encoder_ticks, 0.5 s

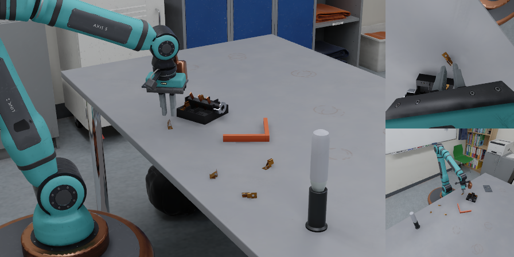R joints 40 -22 136 7 62 -59, 350 -207 49, 13 4 -99, -29 96 0, 16. Base. Camera -1161 -1178 764, 79 47 -40, 49 -87 -3
2498,1793,3595,2130,2754,1371,16,0,0,2048

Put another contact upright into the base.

2454,1819,3577,2050,2798,1185,16,0,0,2048
